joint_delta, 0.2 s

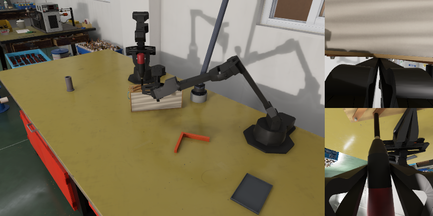R joints 52 -10 108 1 33 -1, 340 -108 257, 46 60 -65, -79 61 1, 36. L joints 50 40 74 77 72 -109, 270 -75 135, -58 -75 -31, 79 -61 -1, 0. Camera 1002 781 664, -58 -64 -50, -74 67 1

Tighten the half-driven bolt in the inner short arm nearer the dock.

R500497497501501500490
